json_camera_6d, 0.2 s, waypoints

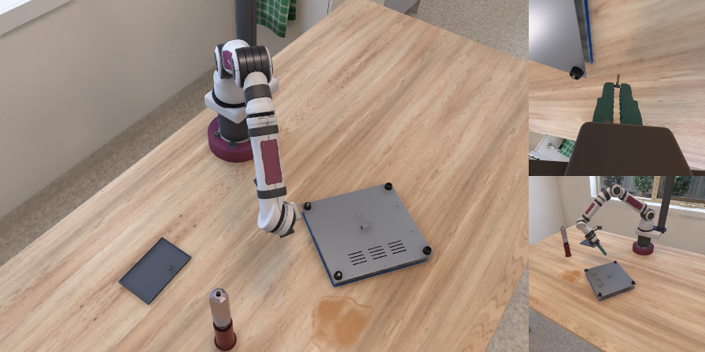R 47 100 1094, 11 10 99, -92 39 6, 6. Camera 986, 1 -63 -77
{"arm": {"position": [0.047, 0.100, 1.094], "rotation": [0.375, 0.917, -0.134, -0.921, 0.385, 0.064], "gripper": 0.006}}

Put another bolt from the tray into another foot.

{"arm": {"position": [0.097, 0.082, 1.103], "rotation": [0.292, 0.956, -0.032, -0.946, 0.293, 0.139], "gripper": 0.000}}
